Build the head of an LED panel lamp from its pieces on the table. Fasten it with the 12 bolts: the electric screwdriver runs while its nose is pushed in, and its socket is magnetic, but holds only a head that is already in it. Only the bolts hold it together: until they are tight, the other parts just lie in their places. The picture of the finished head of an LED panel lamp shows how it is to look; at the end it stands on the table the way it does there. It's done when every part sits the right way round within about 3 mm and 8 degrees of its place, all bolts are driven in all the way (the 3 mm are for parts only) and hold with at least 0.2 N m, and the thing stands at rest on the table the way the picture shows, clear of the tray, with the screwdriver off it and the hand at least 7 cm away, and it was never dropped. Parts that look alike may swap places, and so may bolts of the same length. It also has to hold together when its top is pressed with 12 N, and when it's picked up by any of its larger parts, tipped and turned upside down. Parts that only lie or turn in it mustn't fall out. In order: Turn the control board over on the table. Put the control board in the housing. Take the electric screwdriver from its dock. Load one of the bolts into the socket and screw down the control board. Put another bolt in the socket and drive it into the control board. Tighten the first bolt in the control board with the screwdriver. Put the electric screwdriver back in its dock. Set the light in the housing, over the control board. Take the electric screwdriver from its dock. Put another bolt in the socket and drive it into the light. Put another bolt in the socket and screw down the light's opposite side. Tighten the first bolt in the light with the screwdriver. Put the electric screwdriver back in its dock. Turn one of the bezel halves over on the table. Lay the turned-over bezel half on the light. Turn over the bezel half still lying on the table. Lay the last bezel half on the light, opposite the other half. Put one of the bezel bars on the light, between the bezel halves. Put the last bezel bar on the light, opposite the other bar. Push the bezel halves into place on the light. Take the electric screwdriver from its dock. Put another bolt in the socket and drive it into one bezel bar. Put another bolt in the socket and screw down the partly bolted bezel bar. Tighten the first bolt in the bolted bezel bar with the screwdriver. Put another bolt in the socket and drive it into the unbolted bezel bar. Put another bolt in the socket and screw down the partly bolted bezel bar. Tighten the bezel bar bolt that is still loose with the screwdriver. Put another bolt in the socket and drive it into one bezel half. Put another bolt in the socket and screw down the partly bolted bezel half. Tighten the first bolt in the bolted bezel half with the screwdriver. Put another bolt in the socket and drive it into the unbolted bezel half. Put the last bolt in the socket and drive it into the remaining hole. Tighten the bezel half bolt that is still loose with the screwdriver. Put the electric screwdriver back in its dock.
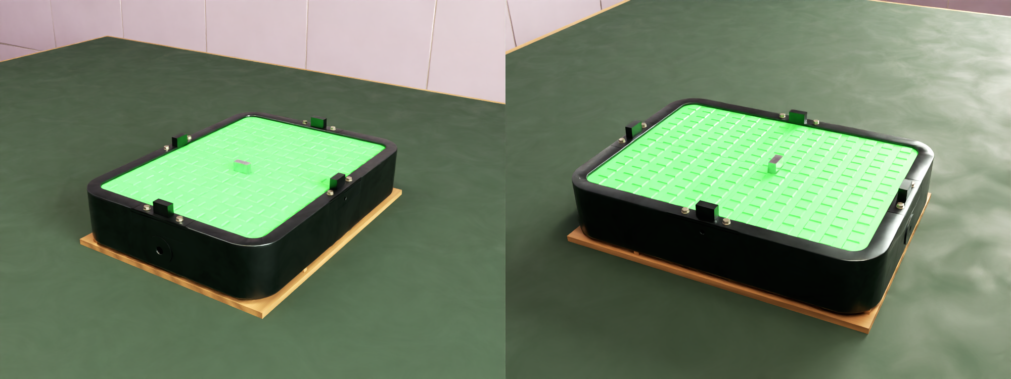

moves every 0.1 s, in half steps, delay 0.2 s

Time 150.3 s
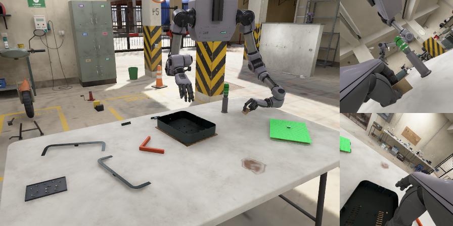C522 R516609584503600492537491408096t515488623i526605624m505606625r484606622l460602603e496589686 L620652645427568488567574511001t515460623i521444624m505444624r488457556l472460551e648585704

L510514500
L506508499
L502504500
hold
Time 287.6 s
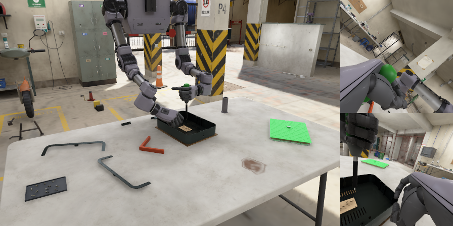C522 R502635547537588528589475462001t516535608i522558609m505544574r489540566l473538559e432564606 L500594574401496488487508599006t516483627i519467615m505457577r489461575l474464572e513575674

hold
Li500501499
Li500503497
hold
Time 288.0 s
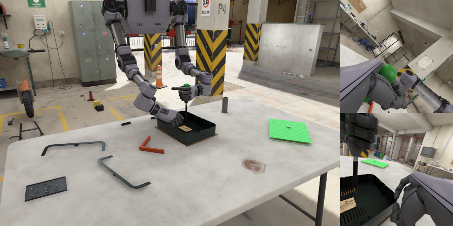C522 R502635547537588528589475462001t516535608i522558609m505544574r489540566l473538559e432564606 L499594573401496488487508599006t516483627i519465617m505457577r489461575l474464572e513575674

Li500501500
Lt500493499i500499501
hold
Lt500494500i500501499
Lt500497500i500502498
Li500502499
Lt500495500i500501500
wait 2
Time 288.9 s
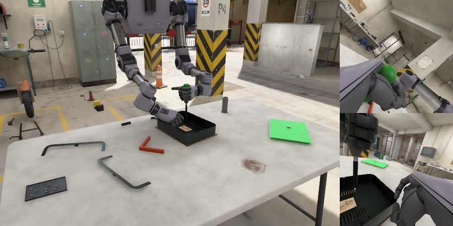C522 R502635547537588528589475462001t516535608i522558609m505544574r489540566l473538559e432564606 L499594573401496488487508599004t516481627i519466616m505457577r489461575l474464572e513575674

hold
Lt500495500
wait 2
Li500502499
hold
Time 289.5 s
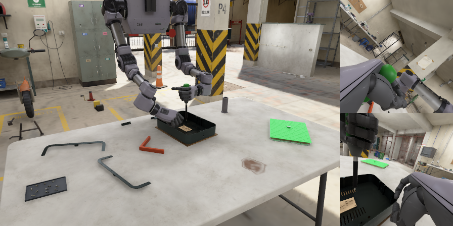C522 R502635547537588528589475462001t516535608i522558609m505544574r489540566l473538559e432564606 L499594573401496488487508599005t515481627i519466616m505457577r489461575l474464572e513575674

hold
hold
hold
hold
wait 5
